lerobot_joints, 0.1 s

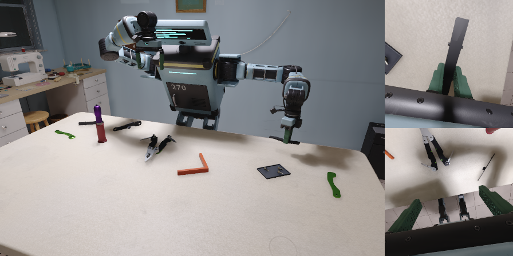R joints 142 19 -68 94 -66 116 -96, 427 -66 382, 0 0 -100, 0 -100 0, 110. L joints 125 95 -100 97 -90 84 -109, 381 602 73, 0 -2 -100, -94 35 -1, 18. Torso joints 348. Base. Camera 1523 535 601, -86 -30 -40, -33 94 0
{"right_j1.pos": 142.0, "right_j2.pos": 19.1, "right_j3.pos": -68.0, "right_j4.pos": 93.9, "right_j5.pos": -66.0, "right_j6.pos": 115.7, "right_j7.pos": -95.6, "right_grip.pos": 100, "left_j1.pos": 125.5, "left_j2.pos": 95.2, "left_j3.pos": -100.4, "left_j4.pos": 96.9, "left_j5.pos": -90.0, "left_j6.pos": 83.8, "left_j7.pos": -108.7, "left_grip.pos": 17, "t1.pos": 348.4, "forward.pos": 0.0, "left.pos": 0.0, "turn_left.pos": 0.0}

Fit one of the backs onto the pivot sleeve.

{"right_j1.pos": 142.0, "right_j2.pos": 19.1, "right_j3.pos": -67.9, "right_j4.pos": 94.0, "right_j5.pos": -66.0, "right_j6.pos": 115.7, "right_j7.pos": -95.6, "right_grip.pos": 100, "left_j1.pos": 125.4, "left_j2.pos": 92.6, "left_j3.pos": -97.8, "left_j4.pos": 98.8, "left_j5.pos": -82.8, "left_j6.pos": 88.1, "left_j7.pos": -110.2, "left_grip.pos": 0, "t1.pos": 348.4, "forward.pos": 0.0, "left.pos": -0.2, "turn_left.pos": 0.0}
